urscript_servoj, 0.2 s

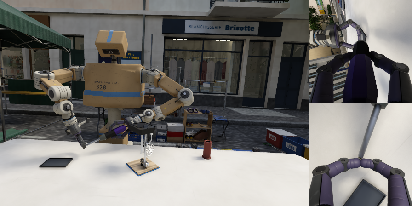R joints 82 9 -101 70 -64 15 112, 386 -51 44, -20 32 -93, 76 65 6, 0, tips 0 -7 129, 0 6 130. L joints 56 54 -119 125 28 -14 42, 320 79 107, 47 -81 -35, -16 32 -94, 27, tips 0 23 146, 0 -20 145. Torso joints 484. Base. Camera 1155 336 409, -99 -3 -14, -4 100 4
servoj([1.4394, 0.1510, -1.7710, 1.2203, -1.1149, 0.2566, 1.9491]) # right
rq_move(255) # right
set_thumb([0.000, -0.007, 0.129]) # right
set_index([0.000, 0.006, 0.130]) # right
servoj([0.9823, 0.9360, -2.0825, 2.1903, 0.4804, -0.2383, 0.7291]) # left
rq_move(201) # left
set_thumb([0.000, 0.023, 0.146]) # left
set_index([0.000, -0.020, 0.145]) # left
set_torso([0.484])
set_base([0.000, 0.000, 0.0000])

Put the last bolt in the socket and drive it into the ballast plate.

servoj([1.4351, 0.1489, -1.7599, 1.2198, -1.1237, 0.2487, 1.9855]) # right
set_thumb([0.000, -0.001, 0.124]) # right
set_index([0.000, -0.001, 0.127]) # right
servoj([0.9835, 0.9368, -2.0826, 2.1915, 0.4798, -0.2374, 0.7290]) # left
rq_move(230) # left
set_thumb([0.000, -0.003, 0.134]) # left
set_index([0.000, 0.015, 0.127]) # left
